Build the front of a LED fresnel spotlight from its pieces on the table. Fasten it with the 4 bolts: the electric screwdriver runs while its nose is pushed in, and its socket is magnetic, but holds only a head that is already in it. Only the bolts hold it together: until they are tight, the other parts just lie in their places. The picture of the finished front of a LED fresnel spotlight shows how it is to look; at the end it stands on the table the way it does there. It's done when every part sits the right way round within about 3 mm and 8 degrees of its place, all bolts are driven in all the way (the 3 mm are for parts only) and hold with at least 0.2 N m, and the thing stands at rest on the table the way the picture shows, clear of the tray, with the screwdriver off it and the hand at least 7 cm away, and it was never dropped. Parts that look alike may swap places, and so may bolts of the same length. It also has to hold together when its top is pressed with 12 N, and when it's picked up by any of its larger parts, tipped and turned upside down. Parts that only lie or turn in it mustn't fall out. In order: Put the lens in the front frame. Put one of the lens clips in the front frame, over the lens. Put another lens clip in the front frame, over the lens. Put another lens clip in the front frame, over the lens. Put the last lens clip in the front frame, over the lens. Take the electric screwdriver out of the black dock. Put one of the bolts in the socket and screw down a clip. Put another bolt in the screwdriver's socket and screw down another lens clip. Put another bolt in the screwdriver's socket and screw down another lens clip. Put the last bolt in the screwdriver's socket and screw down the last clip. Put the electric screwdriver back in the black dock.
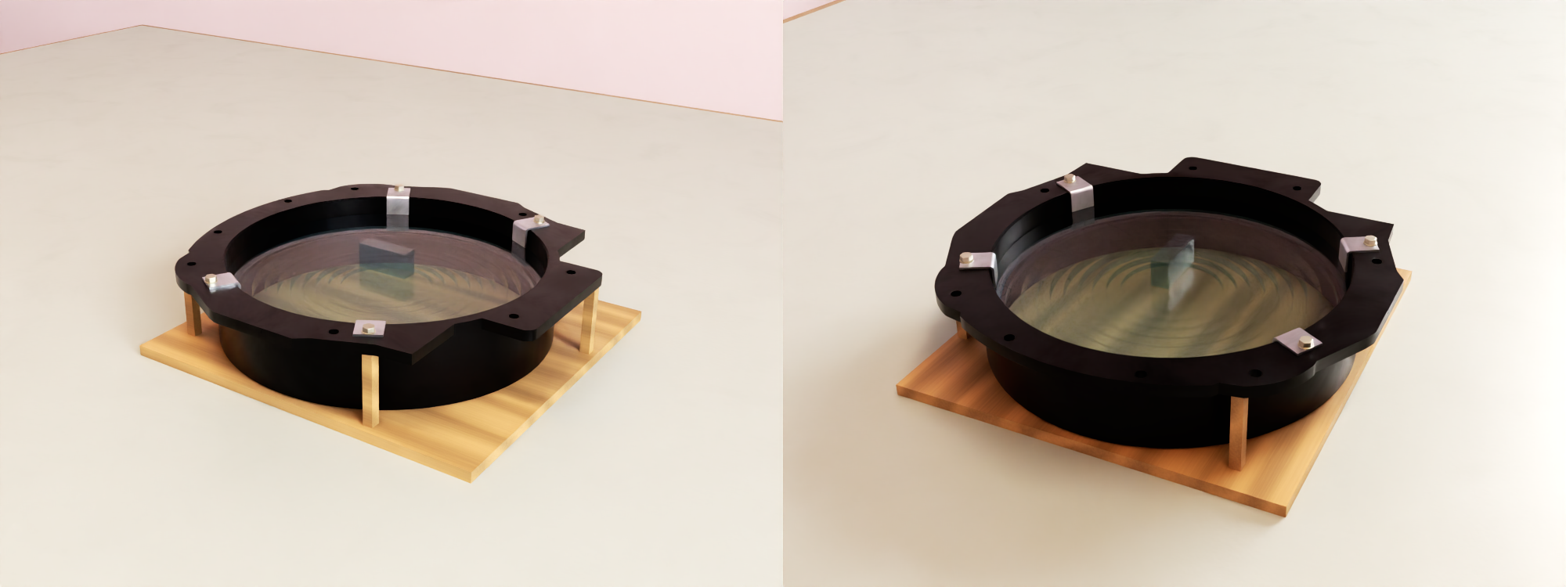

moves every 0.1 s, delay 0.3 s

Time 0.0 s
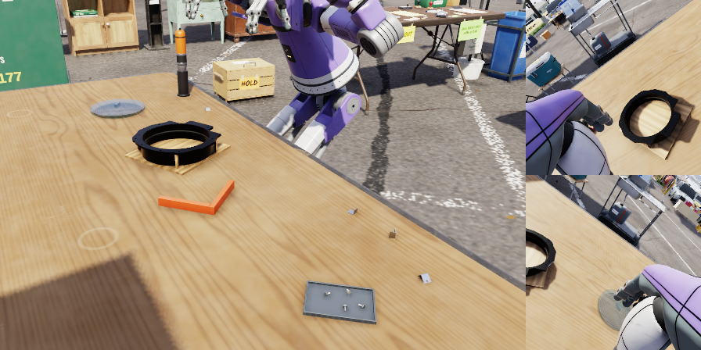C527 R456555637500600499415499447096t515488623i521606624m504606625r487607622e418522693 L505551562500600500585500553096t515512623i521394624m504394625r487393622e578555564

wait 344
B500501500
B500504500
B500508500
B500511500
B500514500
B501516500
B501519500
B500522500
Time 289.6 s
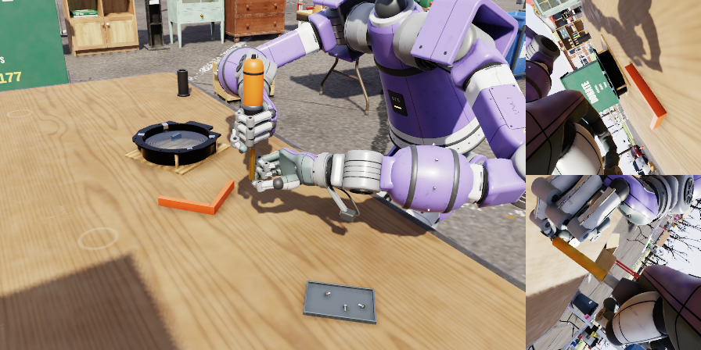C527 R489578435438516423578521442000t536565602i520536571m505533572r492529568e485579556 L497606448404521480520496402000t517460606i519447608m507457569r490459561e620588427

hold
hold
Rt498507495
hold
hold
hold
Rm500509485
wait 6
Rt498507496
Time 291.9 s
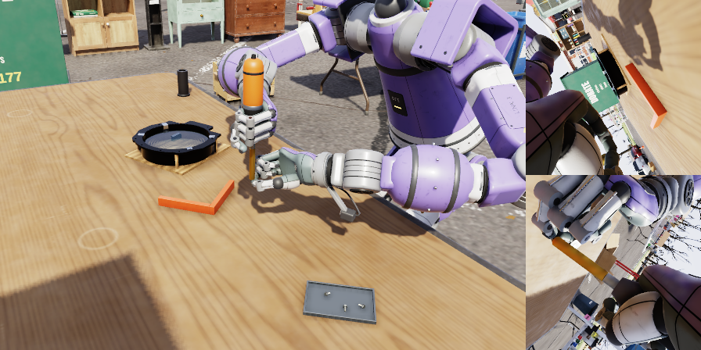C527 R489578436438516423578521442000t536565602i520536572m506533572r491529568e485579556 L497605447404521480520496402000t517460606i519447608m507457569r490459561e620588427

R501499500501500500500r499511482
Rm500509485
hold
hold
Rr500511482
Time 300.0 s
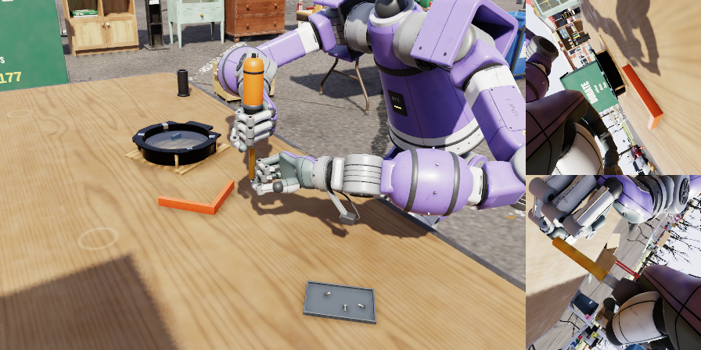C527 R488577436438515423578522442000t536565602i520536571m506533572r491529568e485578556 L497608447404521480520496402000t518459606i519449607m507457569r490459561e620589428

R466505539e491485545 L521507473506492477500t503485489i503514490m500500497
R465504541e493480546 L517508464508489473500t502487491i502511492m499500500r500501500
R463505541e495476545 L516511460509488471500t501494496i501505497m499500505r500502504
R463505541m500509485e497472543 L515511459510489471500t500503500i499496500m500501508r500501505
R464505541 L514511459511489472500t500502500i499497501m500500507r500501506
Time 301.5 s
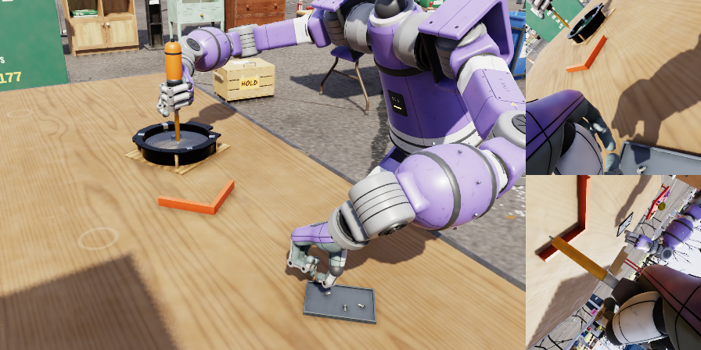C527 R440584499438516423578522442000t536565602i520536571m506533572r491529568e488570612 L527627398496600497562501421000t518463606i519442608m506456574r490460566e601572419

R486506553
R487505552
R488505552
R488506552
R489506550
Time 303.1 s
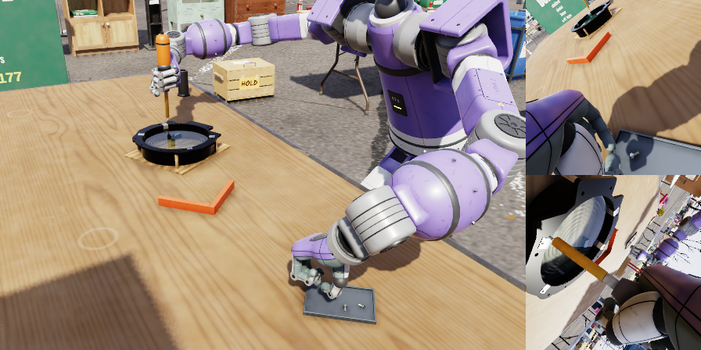C527 R424590551439516423578522442000t536565602i520536571m506533572r491529568e500564630 L528628396500600500563500422000t518463606i519442608m506456574r490460566e597572419

R500500500
hold
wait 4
Rt498507496
hold
hold
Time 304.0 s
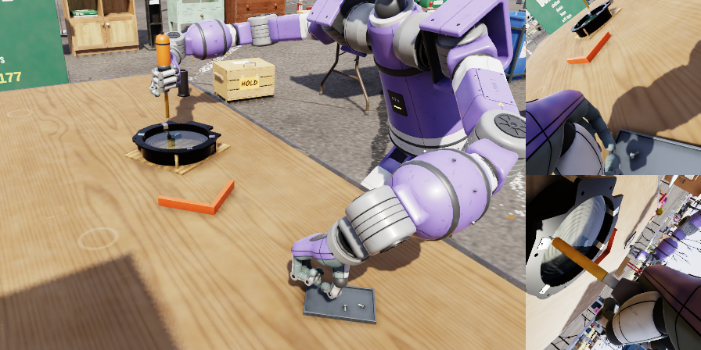C527 R424590551439515423579521442000t536565602i520536571m505533572r491529568e500564630 L528628396500600500563500422000t518463606i519442608m506456574r490460566e597572419

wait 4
R500499499
R497500497501500499500
R495501495502500498500
R493501495t498507495
R494501495
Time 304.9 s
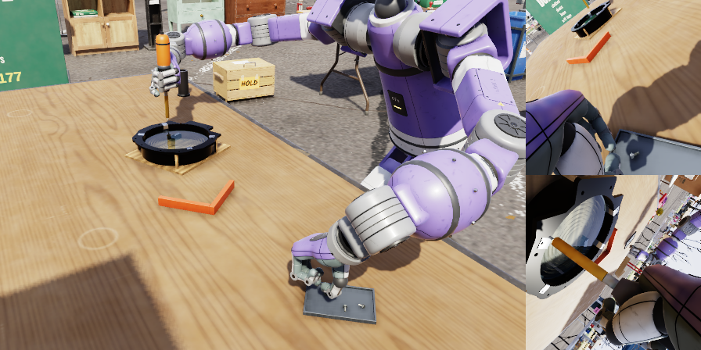C527 R424590551439516423579521442000t536565602i520536571m505533572r491529568e500565630 L528627396500600500563500422000t518463606i519442608m506456574r490460566e597572419

hold
Rt498507495
hold
hold
hold
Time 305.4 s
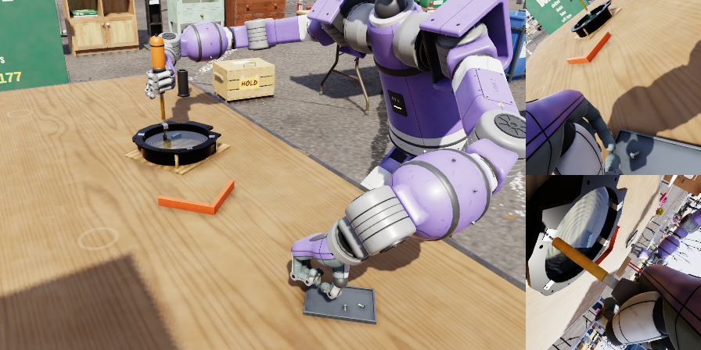C527 R421591549439517423579521442000t536566602i520536571m505533572r491529568e498567627 L528628396500600500563500422000t518463606i519442608m506456574r490460566e597572419

Rt498507496
hold
hold
hold
hold
Rt498507496
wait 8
R500500500
R501502500
R501502501
R500502501
hold
hold
hold
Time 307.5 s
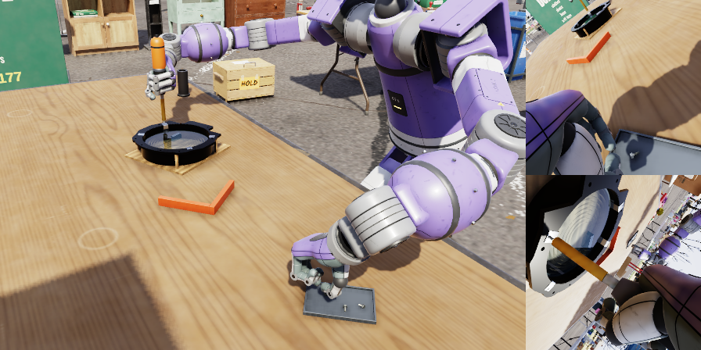C527 R422592549439517423579521442000t536565602i520536571m505533572r491529568e498567627 L528628396500600500563500422000t518463606i519442608m506456574r490460566e597572419

hold
Rt497507495
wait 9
Rt498506496
Rr499511484
Ri500506481
hold
hold
Rt498502499m500510485
Rt499501500
Rt499501500
R500499500
R500498500
R501497500
R501497499i499507481
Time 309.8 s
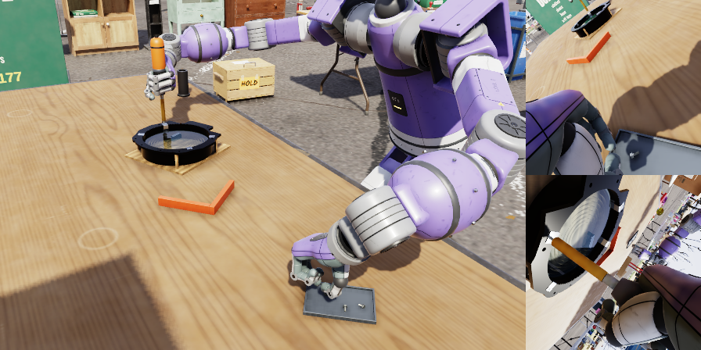C527 R421592549439517423579521442000t536563603i520536571m505533572r491529568e498567626 L528628396500600500563500422000t518463606i519442608m506456574r490460566e597572419

hold
hold
hold
Rt498503498
hold
Rt497504498
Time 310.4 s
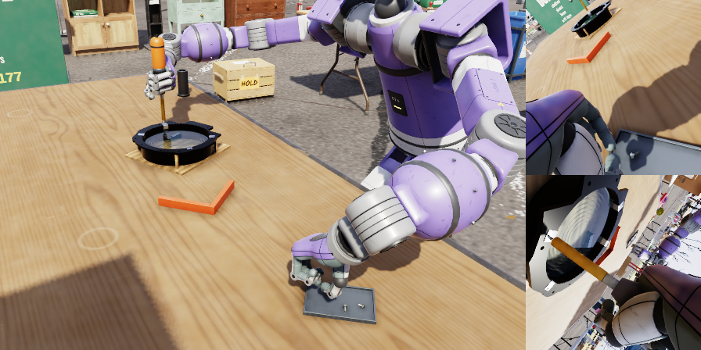C527 R422591549439517423579521442000t536563603i520536571m505533572r491529568e498567627 L528627396500600500563500422000t518463606i519442608m506456574r490460566e597572419

R501500500t497504498
R501501500
R500501501t499502499
R500501501
R501501501r500511483
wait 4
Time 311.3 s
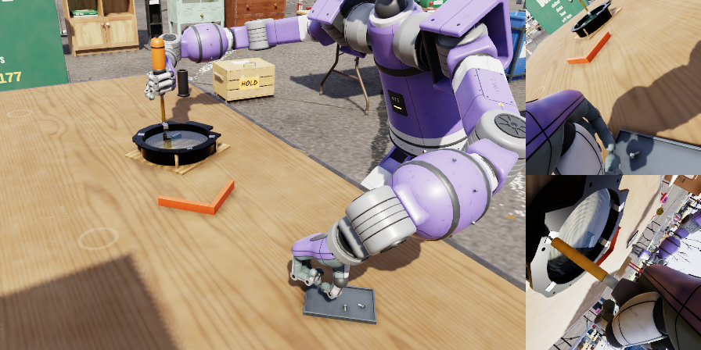C527 R422592549439517423579521442000t535563603i520536571m505533572r491529568e498567627 L528628396500600500563500422000t518463606i519442608m506456574r490460566e597572419

R500501500
Rr499511483
hold
Ri499507482
hold
hold
Rm501510485
Rt499503498
Rt498504498
hold
hold
Rt499503499
Rt499502499
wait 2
Rt499503498
Rt498504498
hold
Rt498505498
R501499500
R501498500t499503498
R501498500
R500498499
Rt498504498m500510485
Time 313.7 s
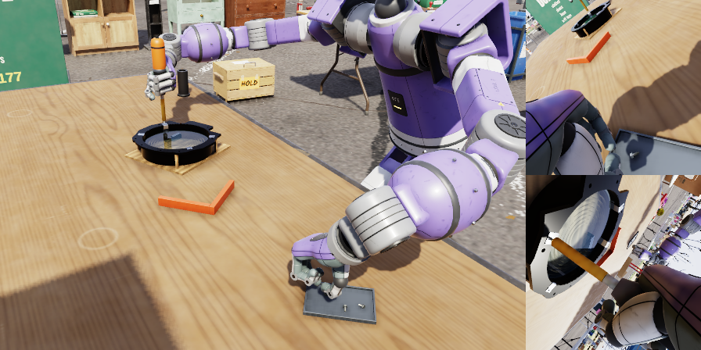C527 R422592549439518423579521442000t535563603i520536571m506533572r491529568e498567627 L528628396500600500563500422000t518463606i519442608m506456574r490460566e597572419

R500498499
Rt498504497
Rt498505497
Rt497505497i500507482
hold
Rt498504498
R500500500t499502499
hold
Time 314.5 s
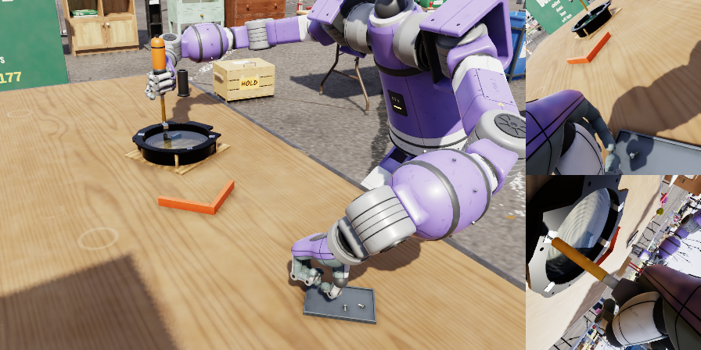C527 R422592549439517423579521442000t535564602i520536571m505533572r491529568e498567627 L528627396500600500563500422000t518463606i519442608m506456574r490460566e597572419

R500501500
Rt499502499
R501500501
hold
hold
hold
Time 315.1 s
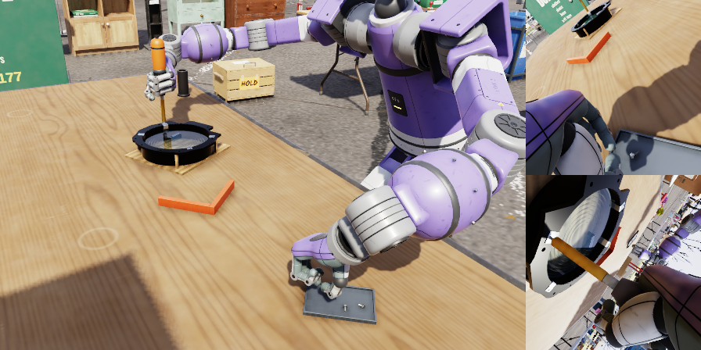C527 R422592549439517423579521442000t536563603i520536571m505533572r491529568e498567626 L528628396500600500563500422000t518463606i519442608m506456574r490460566e597572419

Ri499507483
hold
hold
hold
Rt498503499
Rt498504498
hold
hold
Rt499502499
hold
hold
Rt498503499
Rt498504498
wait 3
Rt498505497
hold
hold
R500500500t497505497
Rt497506497
R501500500
R501501500t499503498
Rt499502499i499507483
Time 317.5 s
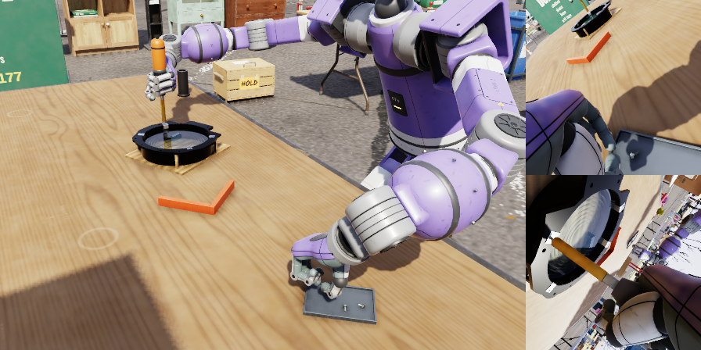C527 R422593549439517423579521442000t535564603i520536571m505533572r491529568e498567627 L528628396500600500563500422000t518463606i519442608m506456574r490460566e597572419

R500501500
hold
Rt499503498
R501500500t499504498
hold
Rt498505497
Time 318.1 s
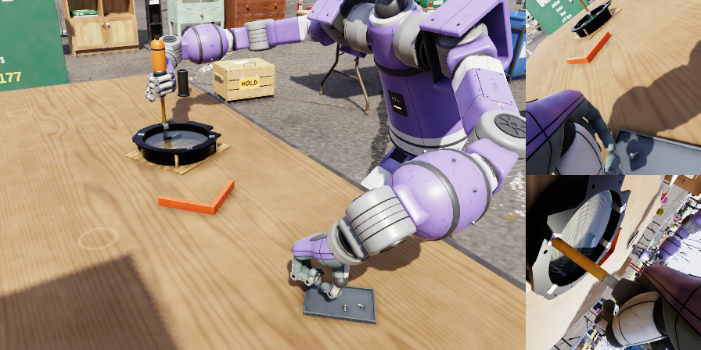C527 R422593549439517423579521442000t535563603i520536571m505533572r491529568e498568627 L528628396500600500563500422000t518463606i519442608m506456574r490460566e597572419

hold
hold
Rt498505497
hold
Rt497506496
hold
hold
Rt498506497
hold
Rt498507496
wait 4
Rt497507495
hold
Rt497508495
R500500500
R500502500
R500503499
R500504499i500507483
R499504499
R499505499
R499505499
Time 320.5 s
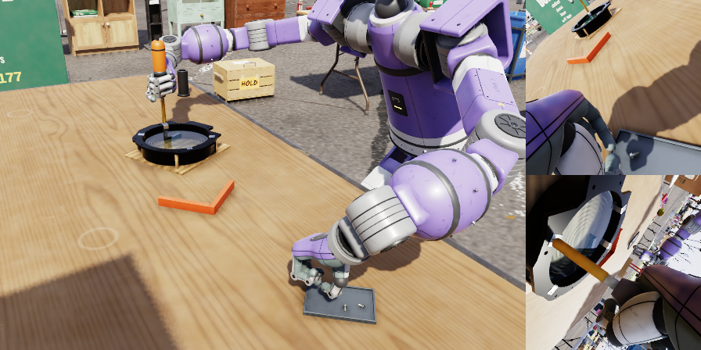C527 R422594548439518423579521442000t534565602i519536571m505533572r491529568e498568626 L528627396500600500563500422000t518463606i519442608m506456574r490460566e597572419

hold
R500504500
R500504500
hold
R499504499t498505497
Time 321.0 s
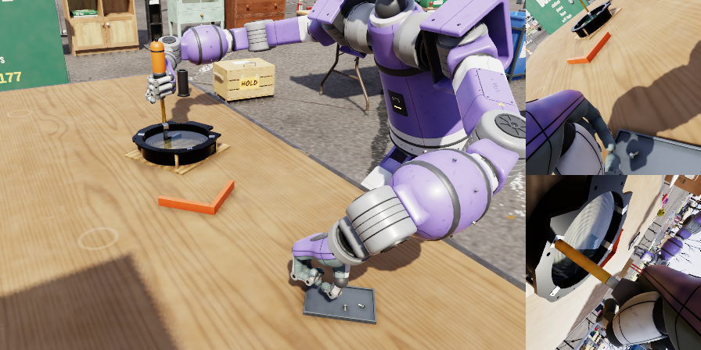C527 R422594548439519423579521443000t534565602i520536571m505533572r491529568e498568626 L528627396500600500563500422000t518463606i519442608m506456574r490460566e597572419

hold
R500504500
R500504500i500507482
Rt498506496
Rt499503498
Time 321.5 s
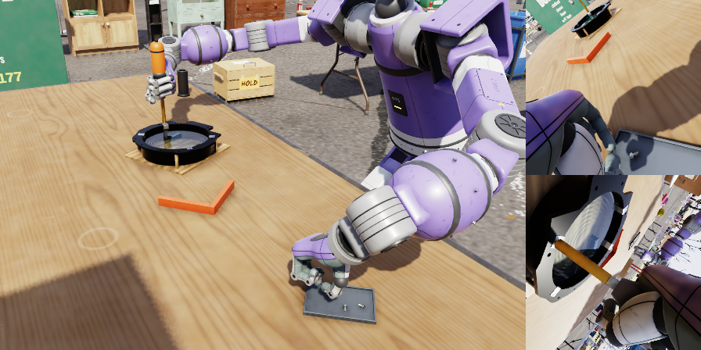C527 R422595548439519423579521443000t535565602i520536571m505533572r491529568e498568626 L528627396500600500563500422000t518463606i519442608m506456574r490460566e597572419

Rt499501499
hold
R500504499t499502499
Rt499503499
hold
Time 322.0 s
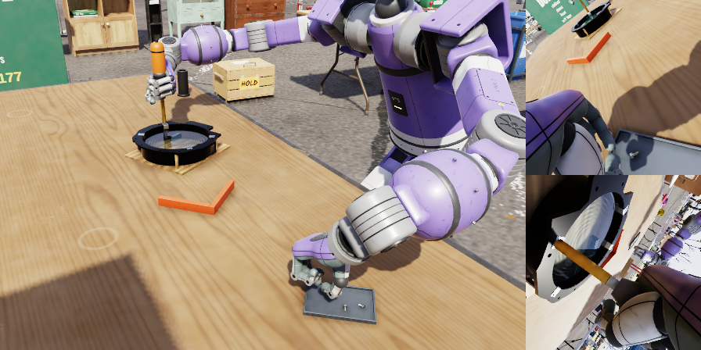C527 R422595548439519423579521442000t535563603i520536571m505533572r491529568e498568626 L528627396500600500563500422000t518463606i519442608m506456574r490460566e597572419

R499504500t498504498r500511482
hold
Rt498505497
Rt499503498
R500503500t499502499
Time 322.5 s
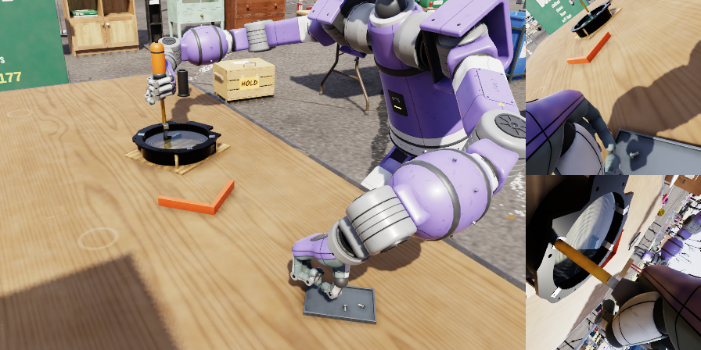C527 R422595548439519423579521442000t535563603i520536571m505533572r491529568e498568626 L528627396500600500563500422000t518463606i519442608m506456574r490460566e597572419

hold
Rt499503499
R500504500
Rt498504498
Rr499511483
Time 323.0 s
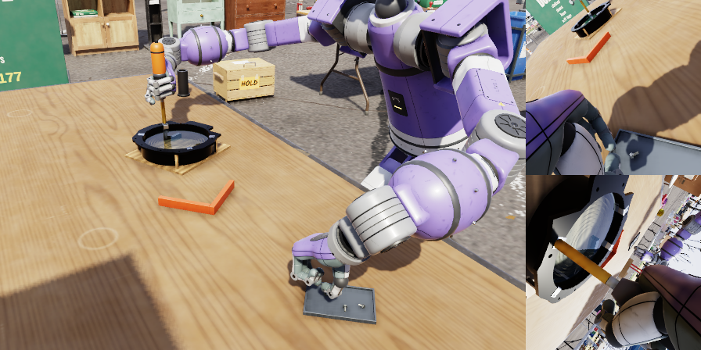C527 R422595548439519423579521443000t536563603i520536571m505533572r491529568e498569626 L528627396500600500563500422000t518463606i519442608m506456574r490460566e597572419

Rt498505497
hold
Rt497506496
hold
hold
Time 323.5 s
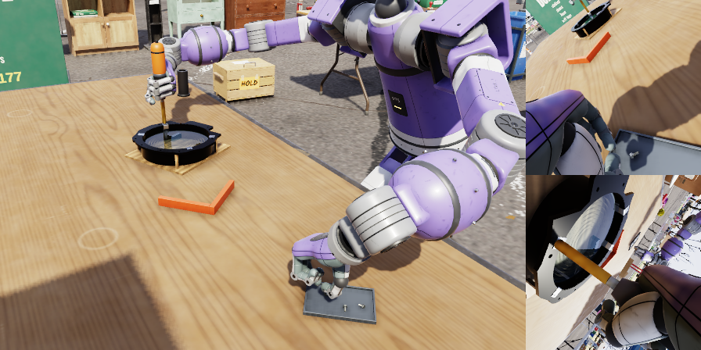C527 R422595548439519423579521442000t535563603i520536571m505533572r491529568e498569626 L528627396500600500563500422000t518463606i519442608m506456574r490460566e597572419

R500501500t498505497
R501499501t499502499
R501496501
R501493501
R502491501t499502499
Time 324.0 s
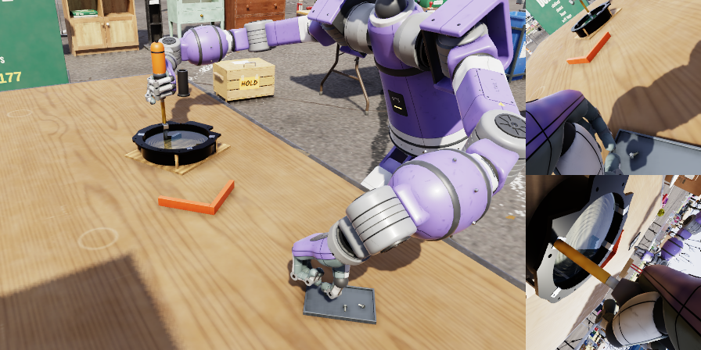C527 R422595548439519423579521443000t535564602i520536571m505533572r491529568e498568626 L528627396500600500563500422000t518463606i519442608m506456574r490460566e597572419

R504486502
R507487502
R508489501t499503499
Rt498504498
R502496500
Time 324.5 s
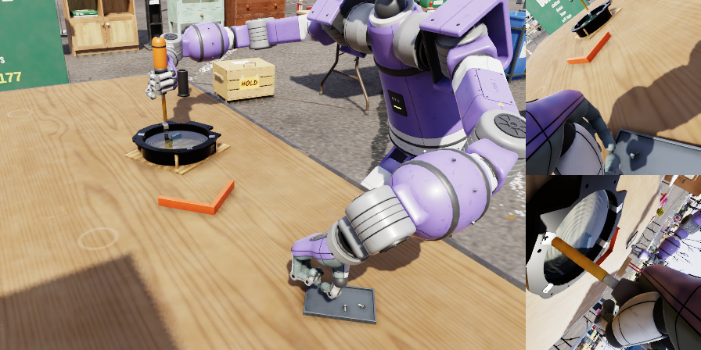C527 R423590549439517423579521442000t535563603i520536571m505533572r491529568e499566628 L528627396500600500563500422000t518463606i519442608m506456574r490460566e597572419

Rt498505497i499507483m501509485
hold
Rt498505497
hold
Rt497506497
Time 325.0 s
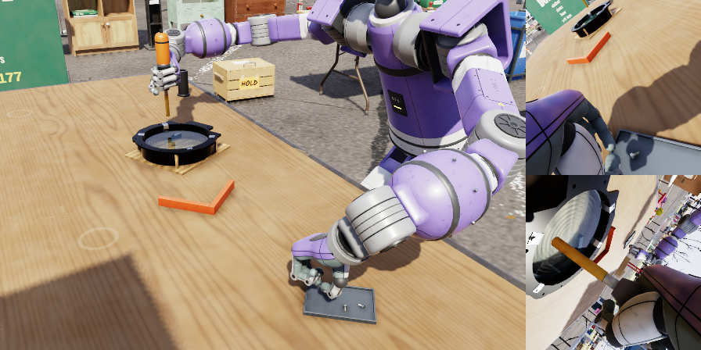C527 R425589549439517423579521442000t535564602i520536571m506533572r491529568e500564630 L528627396500600500563500422000t518463606i519442608m506456574r490460566e597572419

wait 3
R501500500501500499500t497506496
Rt497507496m500509485
hold
R500499501t499503498
Rt499502499
hold
Rt499503498
hold
Rt498504497
Rt498505497
hold
hold
Rt498505497
hold
Rt498506497
hold
Rt497506497
hold
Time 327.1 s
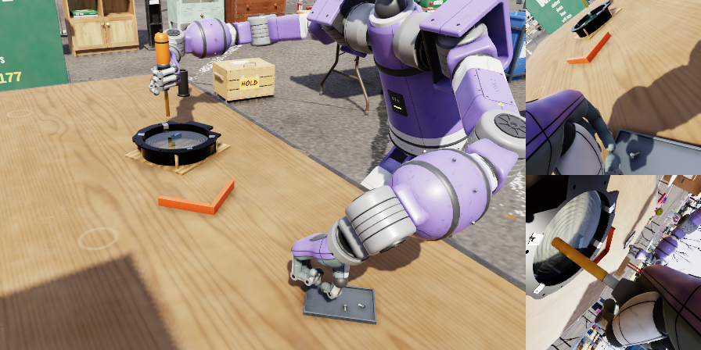C527 R425589549439518423579521442000t535564603i520536571m506533572r491529568e500564630 L528628396500600500563500422000t518463606i519442608m506456574r490460566e597572419

hold
Rt497507496
hold
hold
Rt498507495
hold
hold
Rt497507495
hold
hold
Rt498507496
Ri500507482
hold
Rt497508495
hold
Rt498504498
Rt499501499
Rt500501500
Rt499502499
hold
Rt498504498
hold
hold
Rt498505497
Rt497505497
Rt497506497
Rt497506497
hold
Rt499503498
Rt499502499
hold
Ri499507483r500511484
Rt498503498
Rt498504498
Rt498504497
Rt498505497
hold
Rr499511483
Rt498505497m500509484
Rt497505497
Rt497506497
hold
hold
hold
Rt498507496
hold
hold
Rt497507495i499507482
Rm500509485
hold
hold
hold
Rt497507495
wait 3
Rt498507496
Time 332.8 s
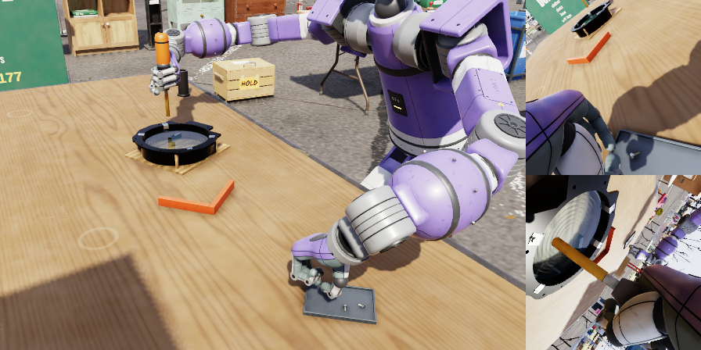C527 R425589549439518423579521442000t535565603i520536571m505533572r491529568e500564630 L528628396500600500563500422000t518463606i519442608m506456574r490460566e597572419

hold
hold
hold
hold
Rt497508496r499511483
hold
Ri500507482
Rt498508494m501509485
hold
hold
Rt497508494
hold
hold
hold
hold
hold
Rt498508496
hold
Rm500509485
hold
hold
Rt498508494
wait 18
Ri499507482
hold
Rt498507494
hold
hold
hold
Rt499506496
Rt499506497
hold
hold
hold
hold
hold
Rt498506497
hold
hold
hold
hold
hold
Rt498507495r500511482
hold
hold
Rm500510486
hold
hold
Rr499511483
hold
hold
hold
hold
Rm500509485
Ri500507482
hold
hold
hold
hold
hold
hold
hold
hold
Rr499511483
Ri499507482
hold
hold
hold
hold
hold
Rt497506496
hold
hold
Rt498506497
Rm501509485
hold
hold
hold
hold
hold
hold
hold
Rm500509485
hold
hold
hold
hold
Rt499507495
hold
hold
hold
hold
hold
hold
hold
Rt498507496i500507482
hold
hold
hold
hold
Rm500509484
hold
hold
Rt497507496
hold
hold
Ri499507482
L501501501
Rm500509485 L503503503
L506506505
L508510506
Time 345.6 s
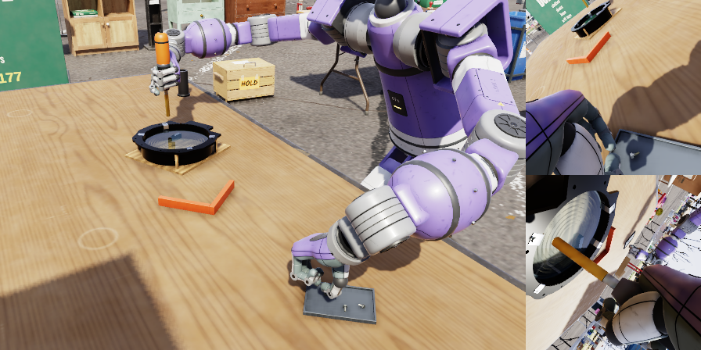C527 R425589549439518423579521442000t536565602i520536571m505533572r491529568e500564630 L528628397500600500563500422000t518463606i519442608m506456574r490460566e597572419

L508512506
L506511504500499500500
L503508502
L501504501
Rt498507495
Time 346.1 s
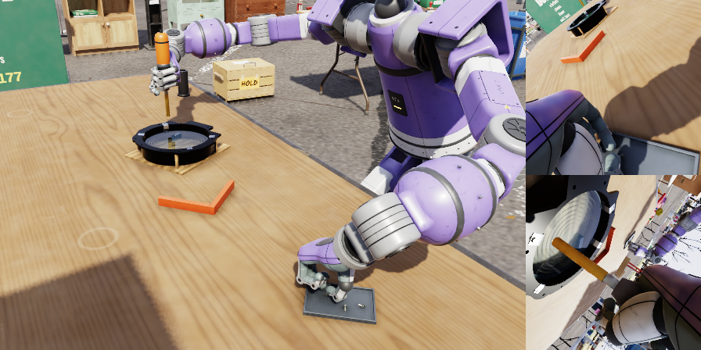C527 R425589549439518423579521442000t536565602i520536571m505533572r491529568e500564630 L531632399500600500563500423000t518463606i519442608m506456574r490460566e602574420

Li499500500
Rr499511484
hold
Li500499501
L501501500
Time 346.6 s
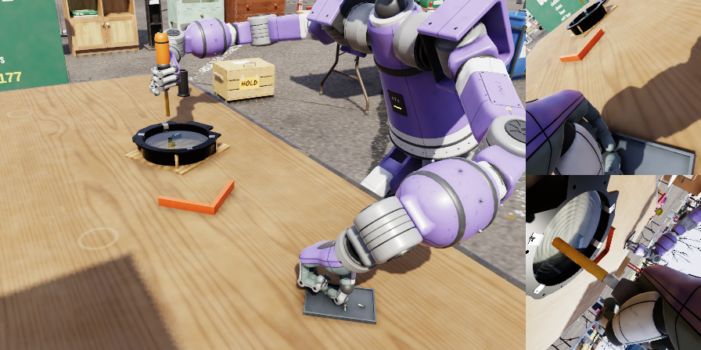C527 R425589549439518423579521442000t536565602i520536571m505533572r491529568e500564630 L531633399500600500564500423000t518463606i519443608m506456574r490460566e603574420

L502501501
hold
Rm501509485 Li499499501
hold
Rt498506496
hold
Ri500507482
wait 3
Lt500497500i500504500
Lt500496500i501505500
Rr499511483 Lt500496500i501505499
Lt500497500i501504499
Rm500510485 Lt500501500i499500500
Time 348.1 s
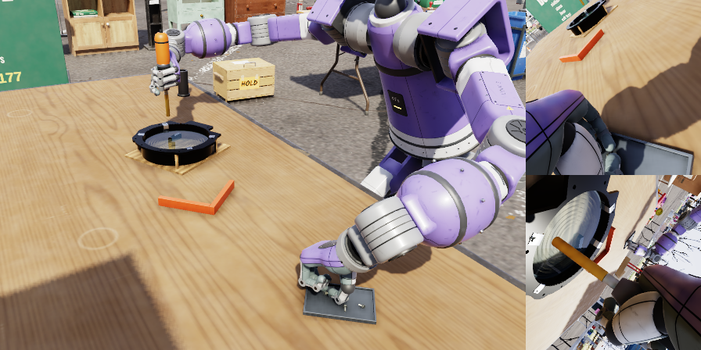C527 R425589549439518423579521442000t536565601i520536571m506533572r491529568e500564630 L532633400500600500564500423000t518463606i518443608m506456574r490460566e603574420

Rt499506497 Lt500500499i500502499m500500499r500500499
Lm500500497r500499498
Ri499507482 Lt500499499r500500497
Rt498507496 Lm500500497r500499498
Lr500500498
